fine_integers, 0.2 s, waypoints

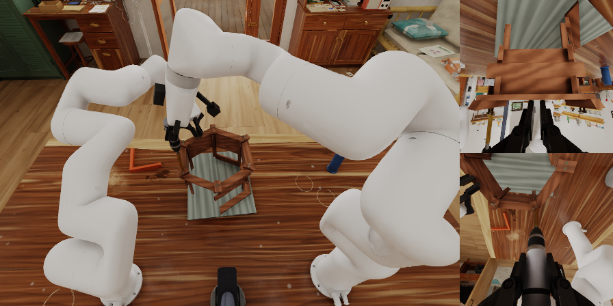R 350 135 389, -6 34 -94, -98 -17 0, 30. L 533 102 200, -69 -47 -54, 56 -83 1, 10. Camera -83 -3 804, 64 -2 -77, -4 -100 0
35047,13482,38925,-22144,18560,3963,2975,53319,10223,20044,24273,7299,-13127,1027

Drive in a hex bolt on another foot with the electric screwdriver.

35130,13491,37756,-22169,18564,3950,32,53216,10339,19410,24317,7392,-13157,1100
